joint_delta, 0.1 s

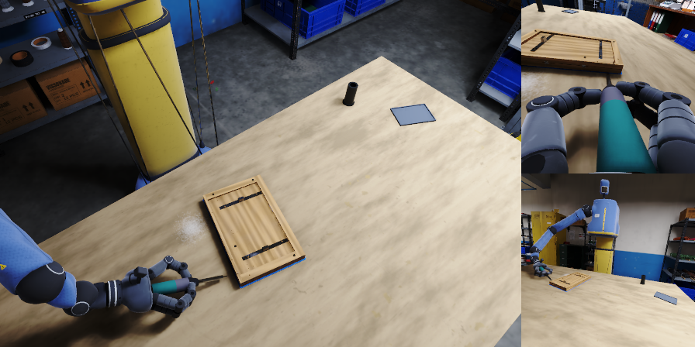R joints 33 50 -66 70 -25 38 114, 757 -295 46, 31 86 -40, 95 -30 9, 16, tips 0 -19 156, 15 19 159, -15 18 158. Torso joints 947. Base. Camera 1115 -348 954, -47 37 -80, 61 79 1

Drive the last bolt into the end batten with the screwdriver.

R564507458517434467480485t500512493i500491496m500489493 B500500500
